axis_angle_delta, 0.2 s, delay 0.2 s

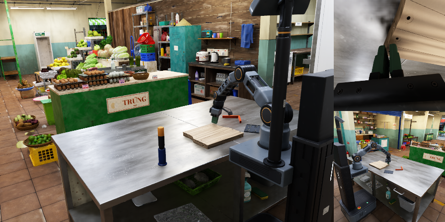R 621 -116 811, 16 9 -98, -51 86 0, 6. Base. Camera -700 1111 1415, 81 -51 -28, -54 -84 -4

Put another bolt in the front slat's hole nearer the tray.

position: -0.2 -0.1 0.0; rotation: -0.54 0.82 -0.18 0.5; gripper: 0.0
base: 0.0 0.0 0.0
